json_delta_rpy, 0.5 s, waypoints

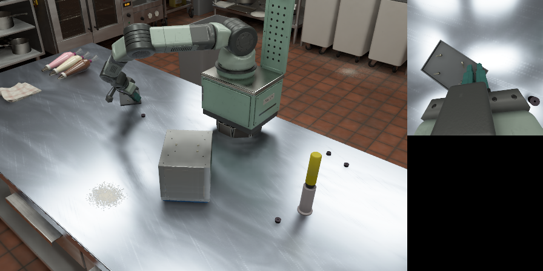R 150 -478 21, -58 -6 -81, -10 99 0, 10. Camera 1136 790 892, -62 -54 -57, -66 75 0

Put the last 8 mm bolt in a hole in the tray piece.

{"arm": {"position": {"x": 0.1, "y": 0.0, "z": -0.1}, "rotation": {"roll": 0.0, "pitch": 0.1, "yaw": 0.1}, "grip": 0.00}}
